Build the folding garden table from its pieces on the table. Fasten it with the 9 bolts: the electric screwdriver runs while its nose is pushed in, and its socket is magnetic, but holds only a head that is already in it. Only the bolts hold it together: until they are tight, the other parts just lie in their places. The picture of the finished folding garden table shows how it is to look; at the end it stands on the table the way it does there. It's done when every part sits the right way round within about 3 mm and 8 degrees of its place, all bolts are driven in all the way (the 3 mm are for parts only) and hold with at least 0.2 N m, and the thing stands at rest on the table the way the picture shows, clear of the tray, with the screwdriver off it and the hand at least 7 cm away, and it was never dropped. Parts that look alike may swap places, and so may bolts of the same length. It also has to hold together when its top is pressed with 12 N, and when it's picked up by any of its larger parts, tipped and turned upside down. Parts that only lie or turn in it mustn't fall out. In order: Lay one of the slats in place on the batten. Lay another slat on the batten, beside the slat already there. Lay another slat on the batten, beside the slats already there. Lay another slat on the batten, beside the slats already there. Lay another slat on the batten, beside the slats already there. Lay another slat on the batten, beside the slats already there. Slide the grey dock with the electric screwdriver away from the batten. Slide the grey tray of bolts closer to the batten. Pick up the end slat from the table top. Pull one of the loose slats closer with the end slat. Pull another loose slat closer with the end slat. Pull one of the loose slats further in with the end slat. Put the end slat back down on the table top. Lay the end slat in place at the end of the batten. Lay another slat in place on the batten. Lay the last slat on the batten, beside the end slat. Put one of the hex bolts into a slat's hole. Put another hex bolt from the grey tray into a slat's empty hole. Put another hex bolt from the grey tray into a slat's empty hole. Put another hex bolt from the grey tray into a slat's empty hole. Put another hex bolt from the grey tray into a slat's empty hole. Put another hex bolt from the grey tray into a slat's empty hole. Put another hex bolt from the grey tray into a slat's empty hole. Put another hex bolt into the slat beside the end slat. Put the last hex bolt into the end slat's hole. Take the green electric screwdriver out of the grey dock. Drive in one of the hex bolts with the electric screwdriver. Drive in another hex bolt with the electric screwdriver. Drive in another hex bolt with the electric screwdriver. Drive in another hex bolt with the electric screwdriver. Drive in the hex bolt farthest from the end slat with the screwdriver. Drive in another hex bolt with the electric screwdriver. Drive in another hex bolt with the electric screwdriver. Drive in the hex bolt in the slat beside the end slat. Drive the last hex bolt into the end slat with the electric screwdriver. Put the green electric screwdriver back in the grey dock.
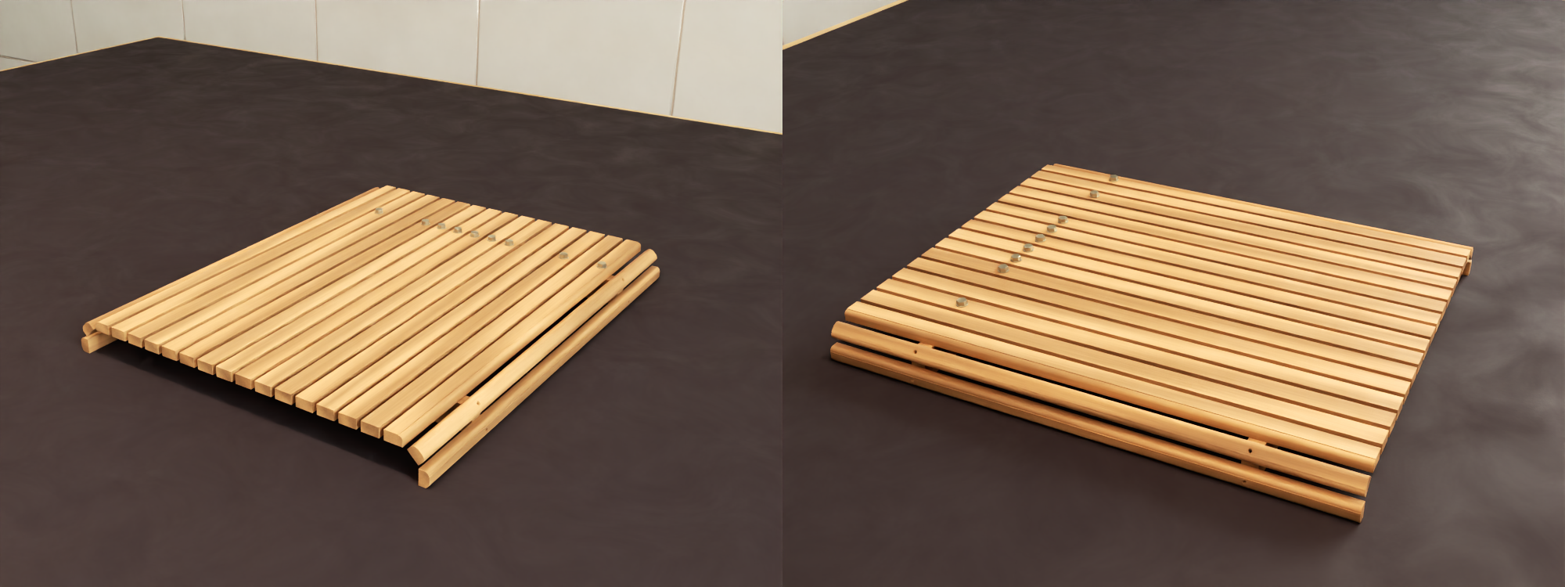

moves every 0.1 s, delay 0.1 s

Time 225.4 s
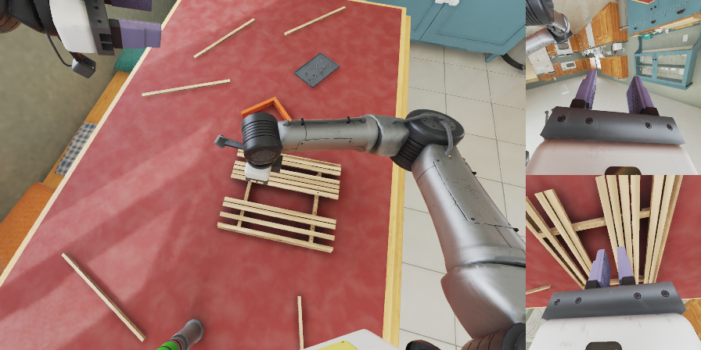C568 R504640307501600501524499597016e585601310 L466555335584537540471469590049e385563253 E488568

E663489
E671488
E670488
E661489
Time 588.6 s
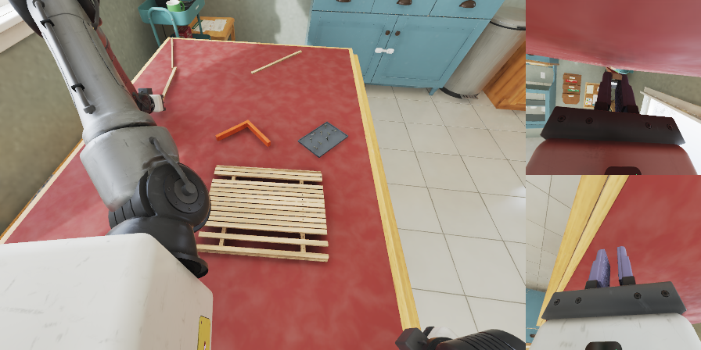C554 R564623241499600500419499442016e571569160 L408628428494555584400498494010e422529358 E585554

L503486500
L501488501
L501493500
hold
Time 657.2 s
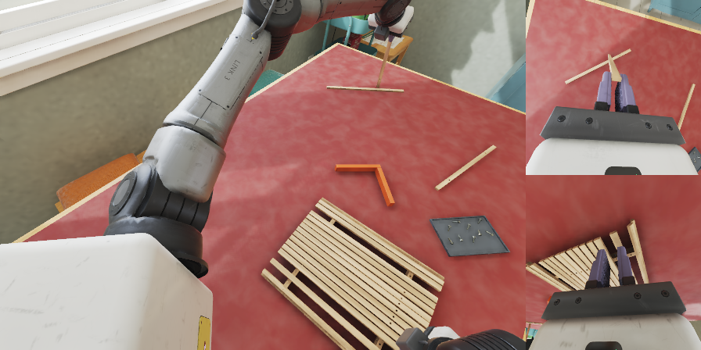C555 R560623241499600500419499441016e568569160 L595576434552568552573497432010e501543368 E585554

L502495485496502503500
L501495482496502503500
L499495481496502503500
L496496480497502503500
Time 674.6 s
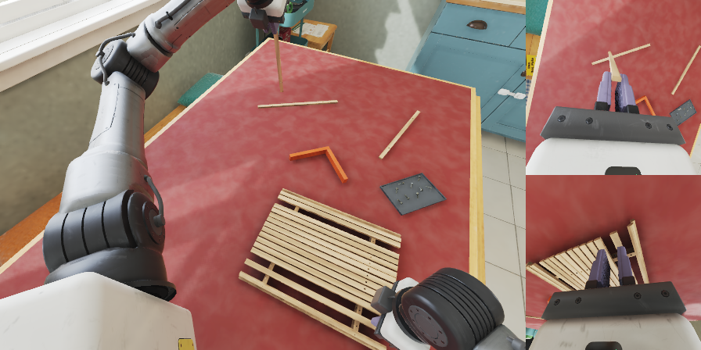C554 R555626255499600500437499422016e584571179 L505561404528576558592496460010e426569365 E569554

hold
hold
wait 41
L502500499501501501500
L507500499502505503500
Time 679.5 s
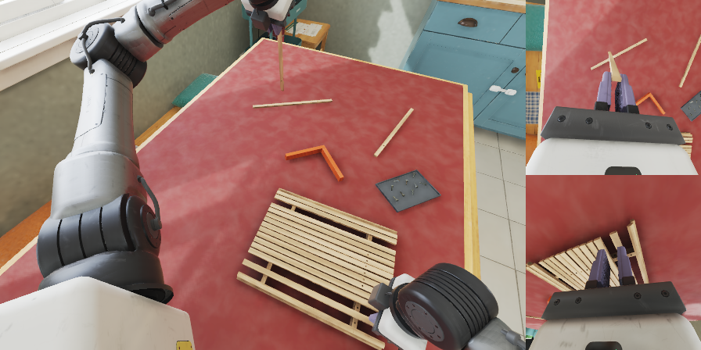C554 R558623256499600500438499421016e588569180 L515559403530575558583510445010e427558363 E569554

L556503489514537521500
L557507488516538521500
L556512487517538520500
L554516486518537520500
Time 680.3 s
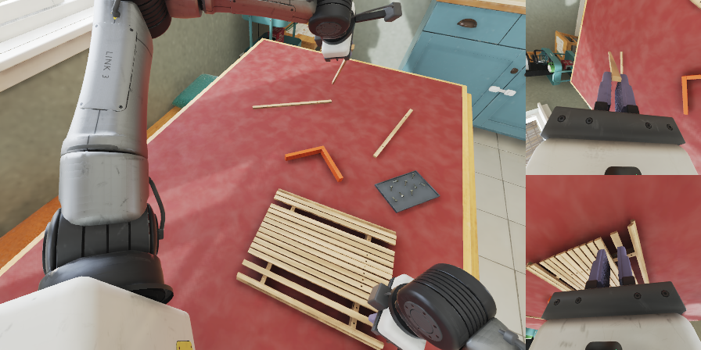C554 R552623259499600500439499421016e583569183 L549569394545570555481568429010e446528360 E569554

L493526480523534520500
L475526483525534520500
L466525486524532519500
L467521490520525515500
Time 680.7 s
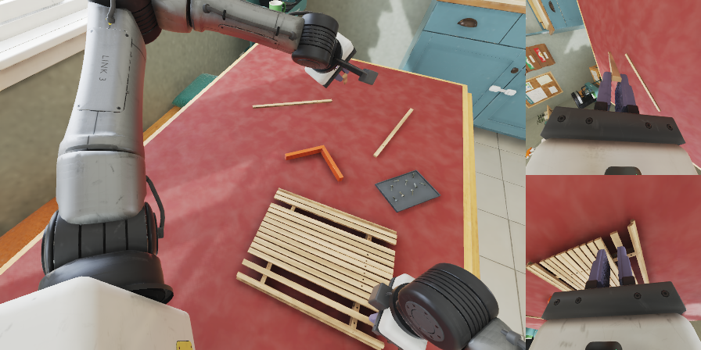C554 R552622259499600500439499421016e583568183 L542580386554565554432571482010e436534362 E569554

L473516494516519511500e466530505
L477514496514516509500e468537505
L478514495513515509500e472526500
L477515495514515509500e477495492
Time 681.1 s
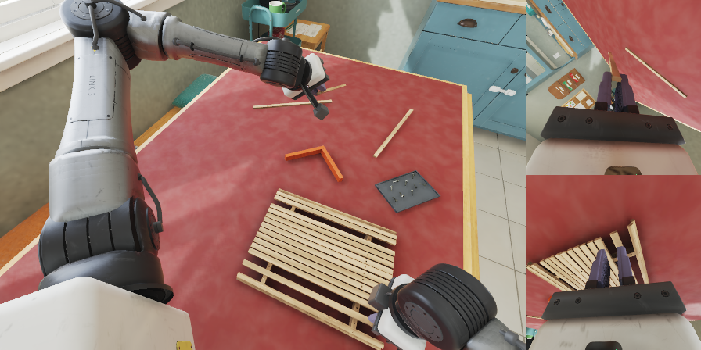C554 R552623259499600500439499421016e583569183 L533586384558561553423562513010e425545363 E569554

L475515497516516509500e482466484
L472516498516516510500e486459481
L467521497518518512500
L461527495523522514500
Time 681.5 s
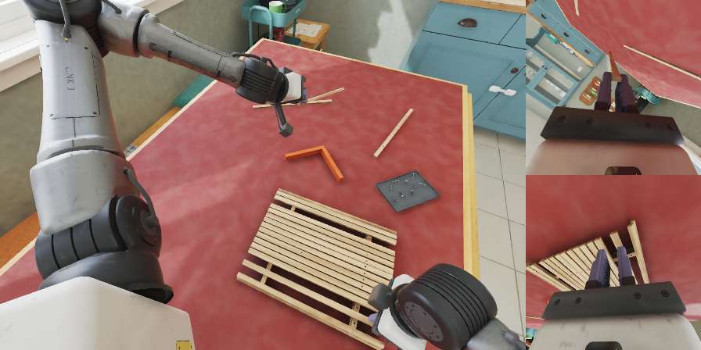C554 R552623259499600500439499421016e583569183 L522592383563557553422545544010e417537358 E569554

L458532495525524514500
L460533495524522513500
L468531497520517510500
L478529498514512507500
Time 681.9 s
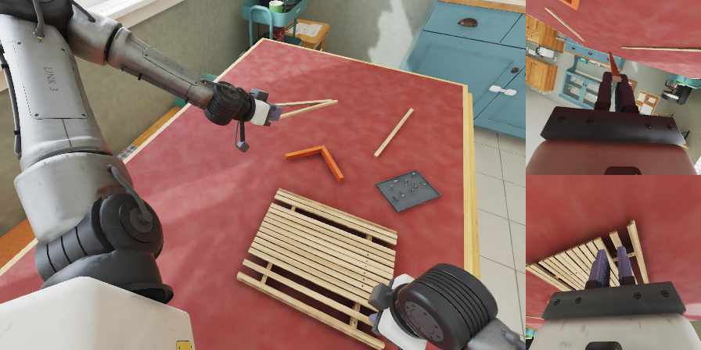C554 R558623256499600500438499421016e588569180 L512606378570552550437510577010e414534351 E569554

L487526499508507504500
L494522500504503502500
L499519500
L501516500
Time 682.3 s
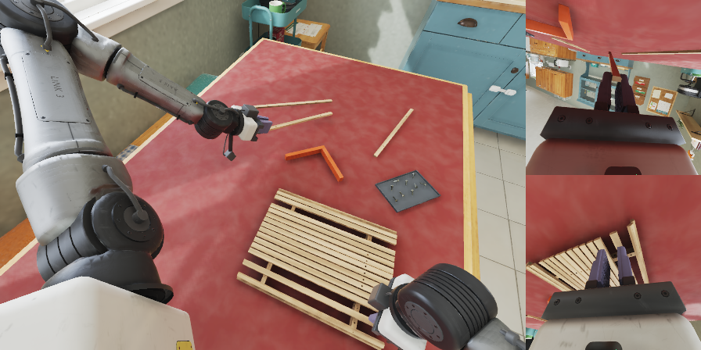C554 R558624256499600500438499421016e588569180 L508616378572550549445498583010e410541351 E569554

L501514500
L500513500
L499514500
L500514501
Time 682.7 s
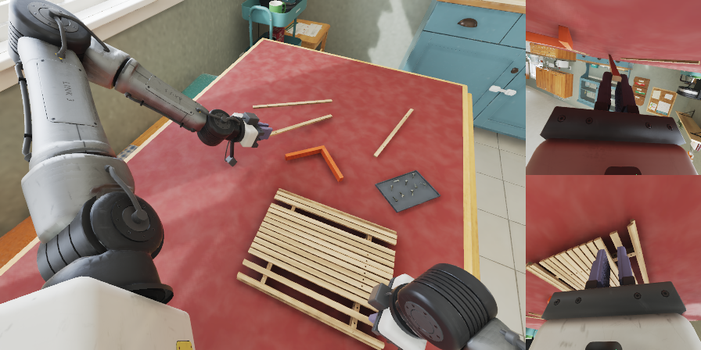C554 R552623259499600500439499421016e583568183 L501621380571549550444498583010e405545355 E569554

L500515501
L500515500
L499514500
L499514500
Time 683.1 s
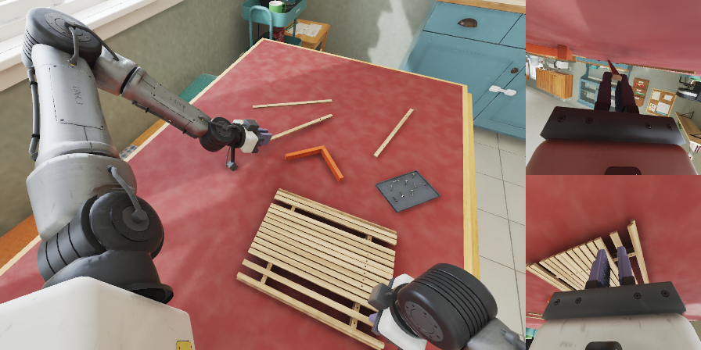C554 R552623259499600500439499421016e583568183 L501627380571549550444498583010e406549357 E569554

L500511500
L500509500
L500506500
L500504500
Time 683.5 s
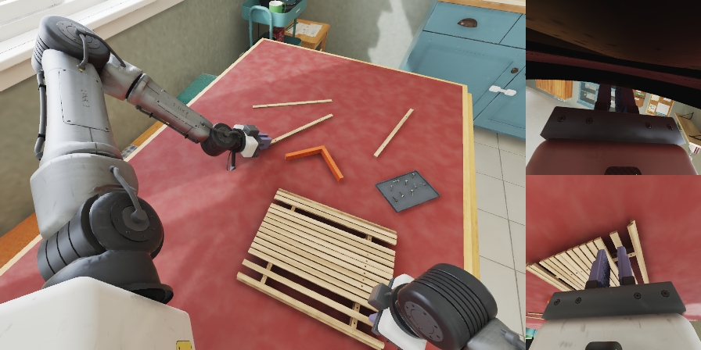C554 R552623259499600500439499421016e583568183 L501632380571549550444498583010e407553358 E569554

hold
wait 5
L500501500500500500514
L500501500500500500510
hold
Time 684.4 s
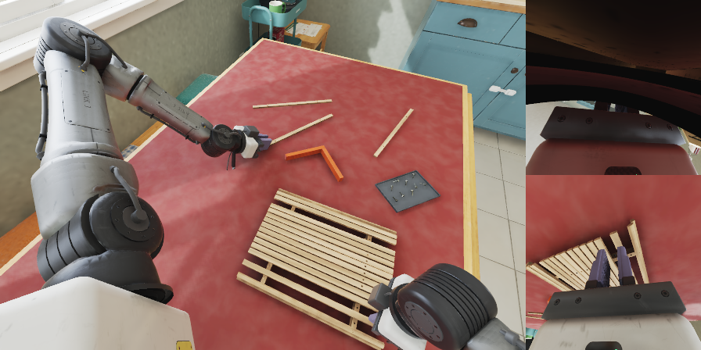C554 R552623259499600500439499421016e583568183 L501632380571549550444498583010e408553359 E569554

hold
hold
hold
L499498500500500501509
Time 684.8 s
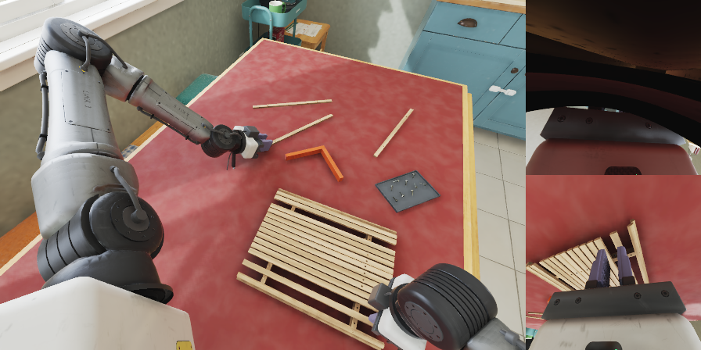C554 R552623259499600500439499421016e583568183 L501632380571550550444498583020e408553359 E569554

L497495499
L494489496
L490482493
L489478492
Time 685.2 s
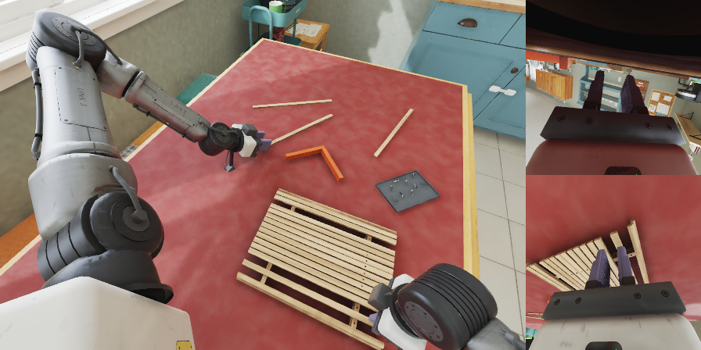C554 R552623259499600500439499421016e583569183 L499629379571550550444498583029e407551358 E569554

L491481494
L494488497
L497495499
hold
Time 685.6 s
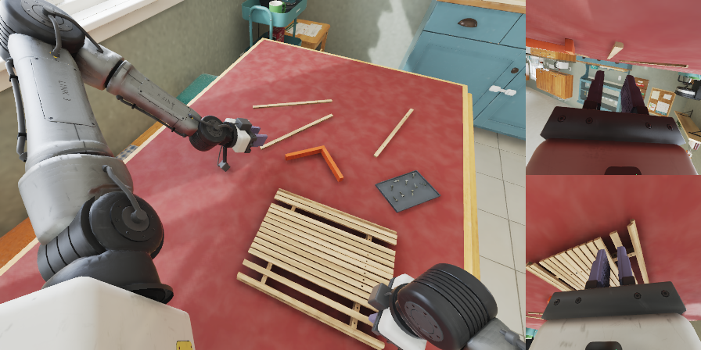C554 R552623259499600500439499421016e583569183 L496622377571550550444498583029e403543354 E569554

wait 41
L500499500
R500496500 L500496500
R500490500e500490500 L500490500
R500482500e500481500 L500483500e498485500
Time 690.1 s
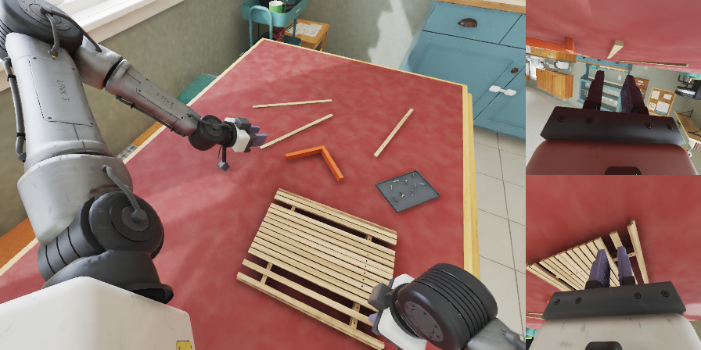C554 R552622259499600500439499421016e583568183 L496622377571550550444498583029e403542353 E569554

R500476500e500475500 L500476500e498478501
R500472500e500472500 L501472500e500473502
R500469500e500469500 L500469500e500468502
R501467500e500466500 L500467500e500466502
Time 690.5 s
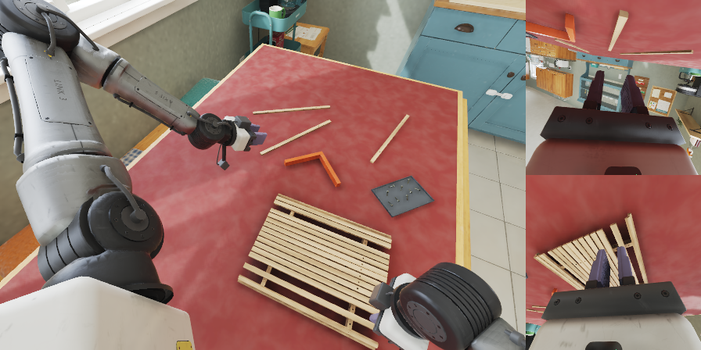C554 R556620257499600500440499420016e588566182 L498619375570550551442497582029e405540349 E569554

R500466500e500466500 L500466500e499466503
R500468500e500467500 L500468500e499468505
R500471500e501471501 L500470500e499471507
R500476500e501476501 L499476500e499476508
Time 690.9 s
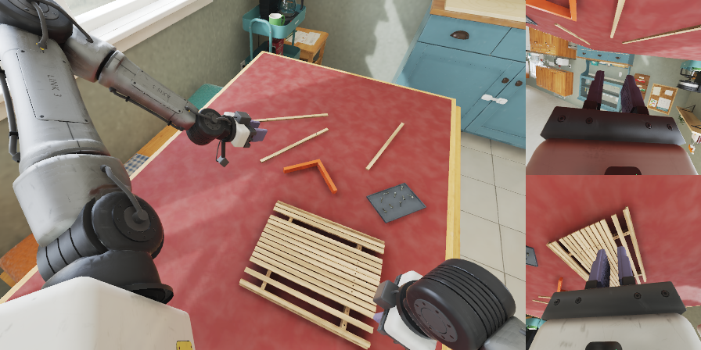C554 R554618259499600500438499422016e584564183 L499618378571550549445498583029e405539353 E569554

R500482500 L499482500e499482509
R500490500 L500489500e499490509
Re501497500
hold
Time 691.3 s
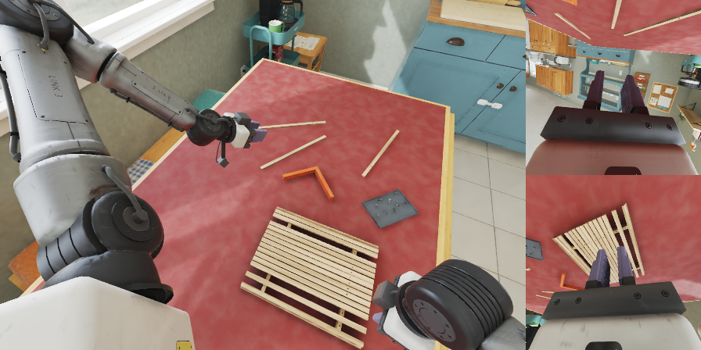C553 R560618262499600500439499421016e590563186 L503618380571550550443498582029e410539355 E569554

hold
hold
hold
hold
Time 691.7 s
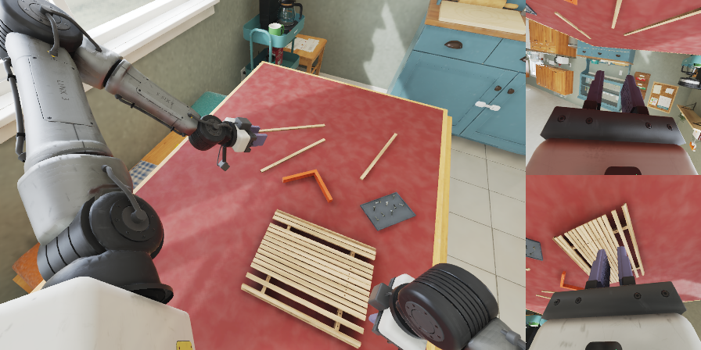C554 R556623258499600500439499421016e587569183 L499623376571550550443498582029e406543352 E569554

hold
B500500510
B500500527
B500500545
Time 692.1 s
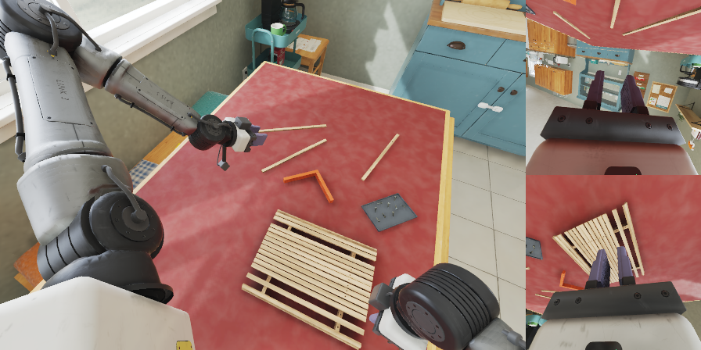C554 R554624260499600500440499420016e584570184 L496624378570550550443498582029e404544354 E569554

B500500555
B500500557
B500500549
B500500532
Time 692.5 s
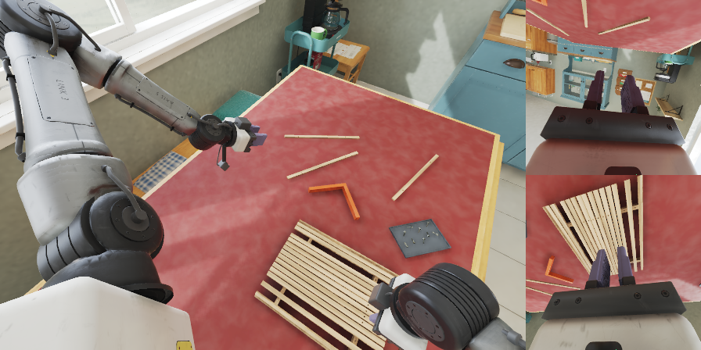C554 R553622260499600500441499419016e585567183 L493621377570550551442498581029e404542352 E569554

B500500513
hold
hold
hold
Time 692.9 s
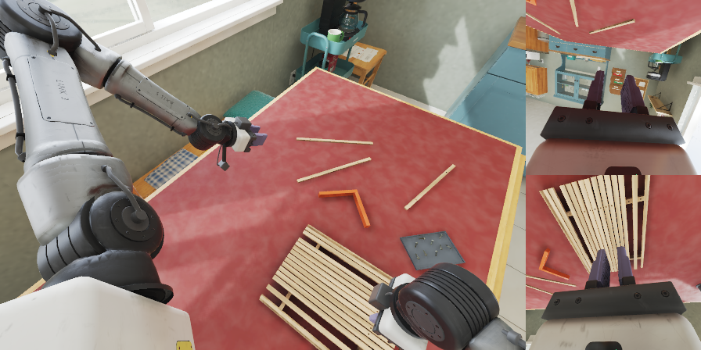C554 R558622260499600500440499420016e589568186 L499621378570550551442498582029e406542352 E569554

hold
hold
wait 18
L500500500500500500521
L503501501497498500500
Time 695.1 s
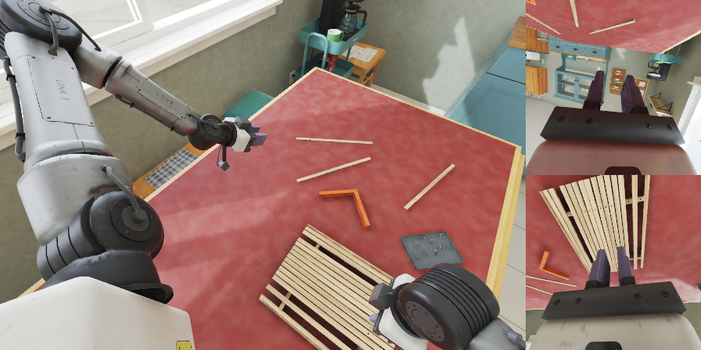C554 R555620256499600500439499421016e585566181 L498619374571550550444498583029e405540351 E569554

L507502502492495499500
L514504504484490498500
L521505505476484497500
L527507503470478497500
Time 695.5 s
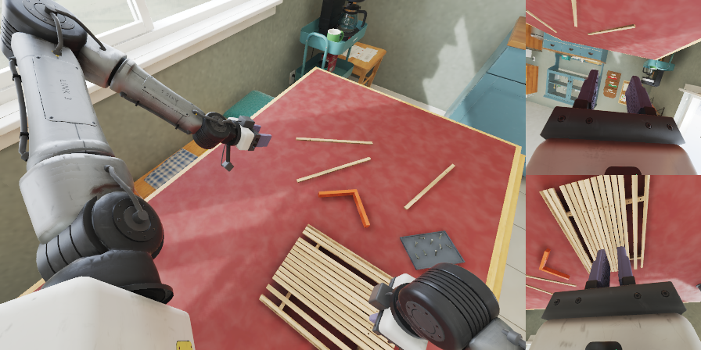C554 R555620256499600500439499421016e585566181 L501620375568555549438508578049e408541352 E569554

L529509499467474497500
L530510497466471497500
L530511497466468497500
L530511497467466499500
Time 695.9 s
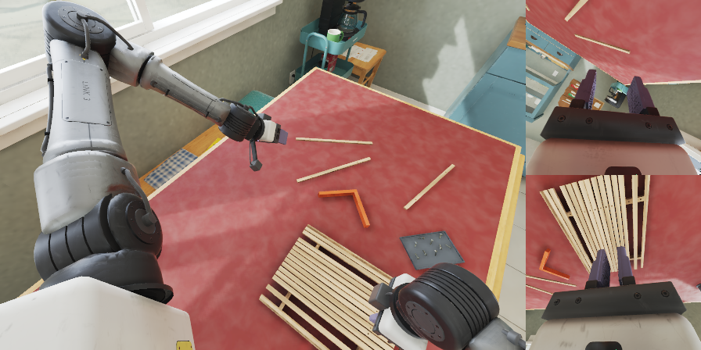C554 R555620256499600500439499421016e585566181 L513624376555573541417539540050e417547358 E569554

L529511498469465500500
L529512499472464501500e528581506
L530512499475463503500
L530512499477462504500
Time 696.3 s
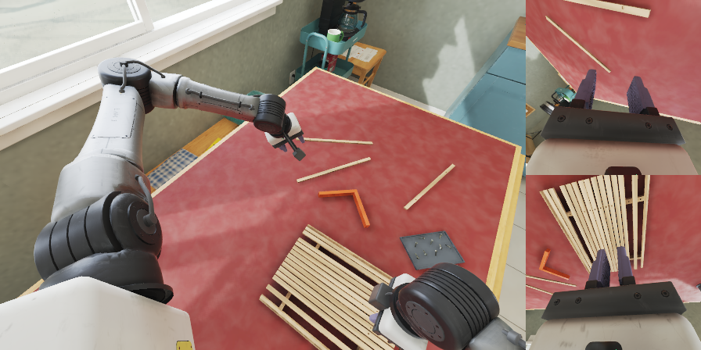C554 R555620256499600500439499421016e585566181 L525629375537589528414544475050e426575363 E569554

L529513500479461505500
L529513500482459507500
L529513500484458508500
L530514500486457509500
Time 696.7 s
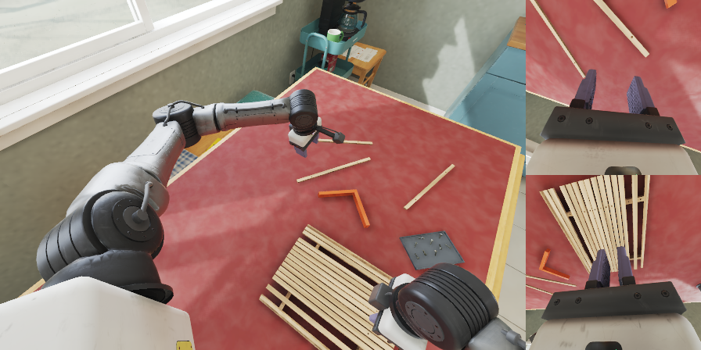C554 R555620256499600500439499421016e585566181 L537634375518597513442521422050e447600361 E569554

L530515500487455511500
L529514500490456512500
L526512500493460513500
L520510500496468511500
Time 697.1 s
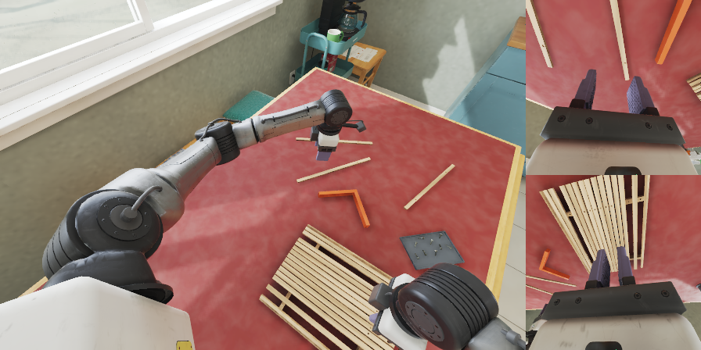C554 R555620256499600500439499421016e585566181 L550640374499600498500498400050e472608354 E569554

L513507501498478508500
L507504501499488504500
L503501501500495502500
hold
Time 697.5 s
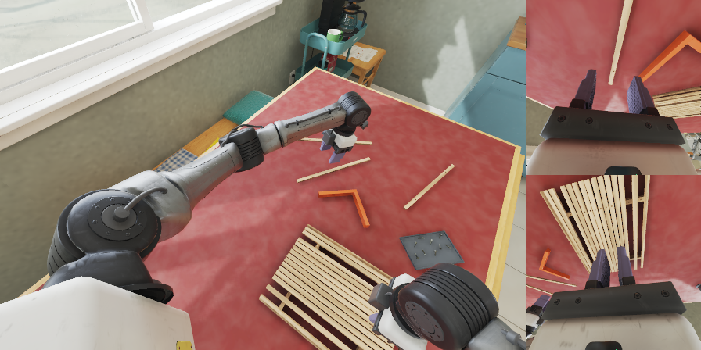C554 R555620256499600500439499421016e585566181 L556643374488599491534495406050e486608349 E569554

hold
hold
hold
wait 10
L499503500500500499474
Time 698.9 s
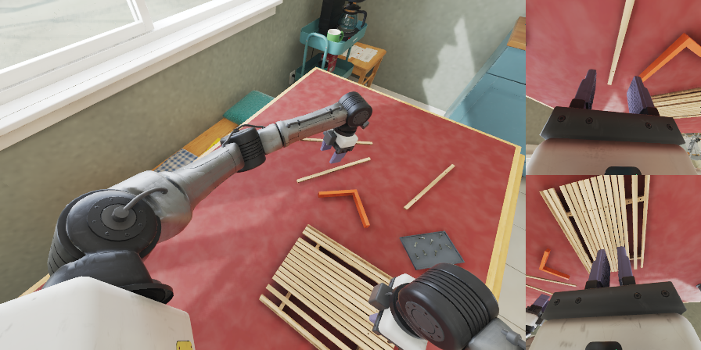C554 R555620256499600500439499421016e585566181 L557643374488599491535496406050e487608349 E569554

L497509498501500498500
L493518495502500496500e482510503
L490528492503501493500
L488535492502501492500
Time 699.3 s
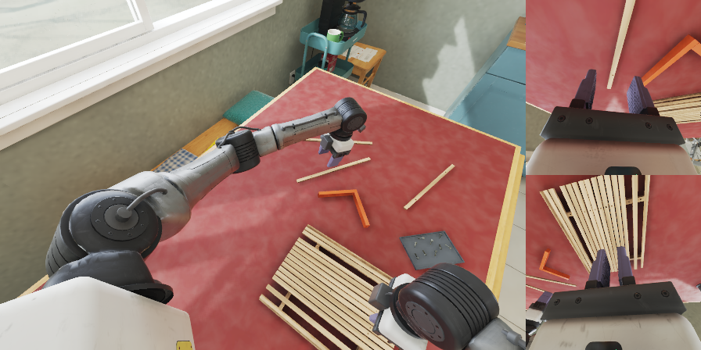C554 R555620256499600500439499421016e585566181 L554650372494600494534497406042e480612350 E569554

L489535493502500493500
L493531495502500495500
L497524498501500497500
L500517499
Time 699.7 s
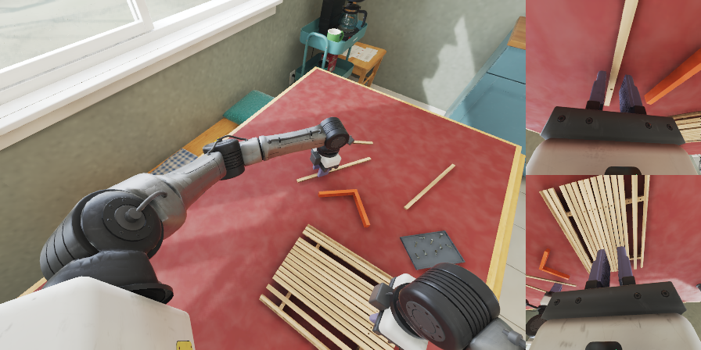C554 R555620256499600500439499421016e586566181 L551662370501600497534497406024e473617349 E569554

L501511500
L501505500
hold
L499500500500500500476
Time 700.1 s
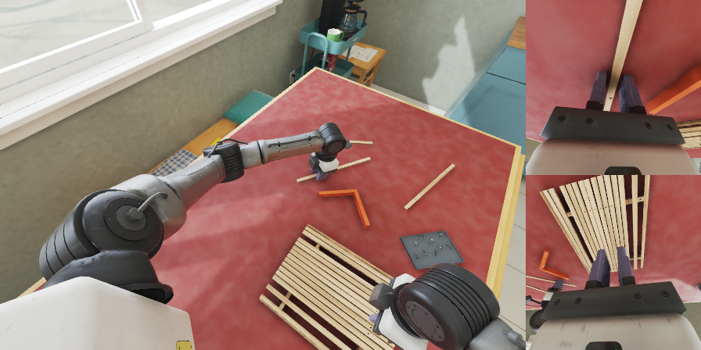C554 R555620256499600500439499421016e585566181 L551666370501600496534496406024e473619348 E569554

hold
hold
hold
hold
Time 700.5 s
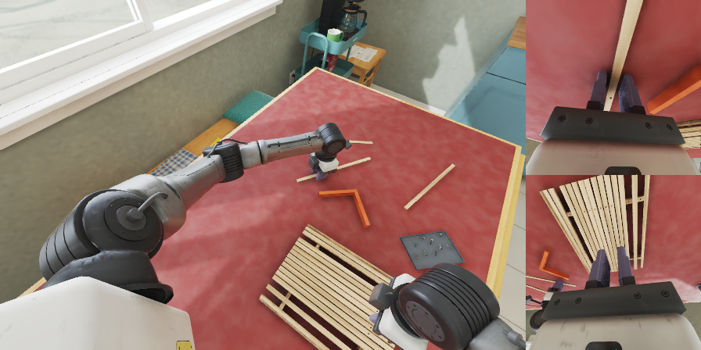C554 R555620256499600500439499421016e585566181 L551666370501600496534496406018e472619348 E569554

hold
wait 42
R500500500500500500514
R501500500501501501500 L501497500
R503500501504502502500 L501493500
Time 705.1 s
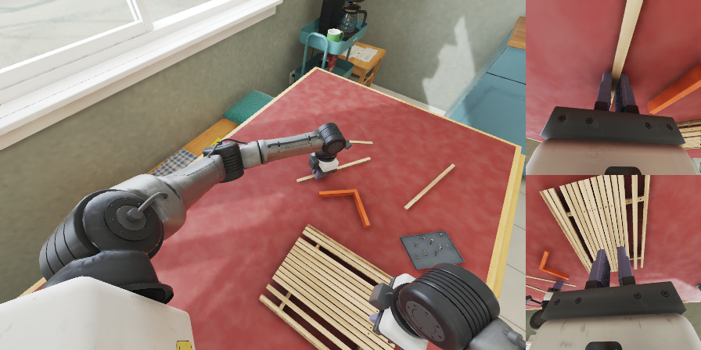C554 R555620256499600500439499421016e585566181 L551666370501600496534496406010e472619348 E569554

R507501501508505503500 L501485499
R510501502511508505500 L502476496498498499500
R514501503514510507500 L506469489495494499500
R517501504518512509500 L511467480491489498500
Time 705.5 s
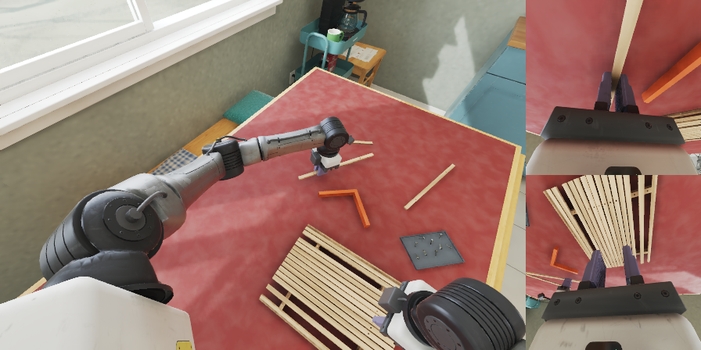C554 R559620257492598516431506428030e587570172 L552656368503600493537493408010e473617349 E569554

R519502504519513511500 L517468470487484497500
R518501503518512512500 L520471463484480497500e515503493
R518500503518511513500 L522472459482478498500e514497497
R518500504518512514500 L523471456480477499500e513493500
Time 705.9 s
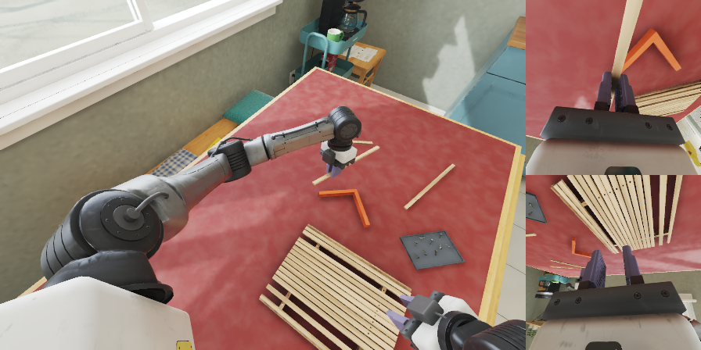C554 R566620258483590540419510442030e586578161 L559645356510597477557476421010e477618347 E569554

R519500504518512515500 L523470455478477501500e514496497
R519499503518511516500 L524469455478477502500e515497495
R519499502517510516500 L524466456478478503500
R518499503517509516500 L523464457478479505500
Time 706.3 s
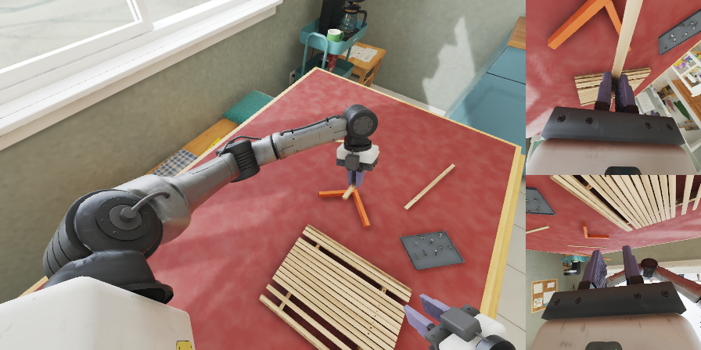C554 R574620260473572565409503458030e583588150 L569632337520586454579458455010e483616346 E569554

R518499503516508517500 L522463458477481506500
R518498503516508518500 L522463459477482507500
R519498502516507518500 L523464459477483508500
R519498502516506518500 L524464458476483509500
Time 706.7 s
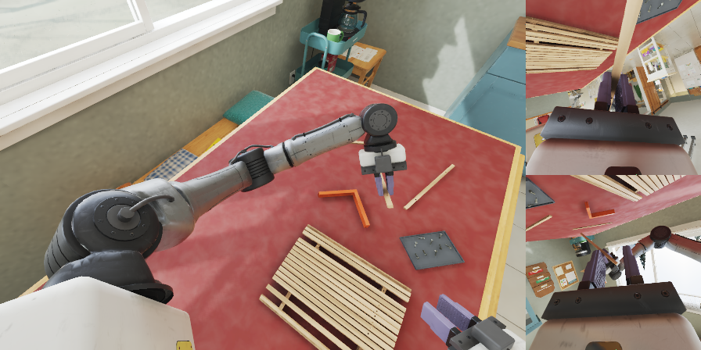C554 R582620261467547582406488468030e579600144 L578617320528570434590458493010e492618340 E569554

R519498502516504519500 L525466457475484511500
R518497502516503520500 L525468456474486512500
R518498501514503519500e486527509 L524472456474487513500
R516498500512502517500 L523476455473488514500
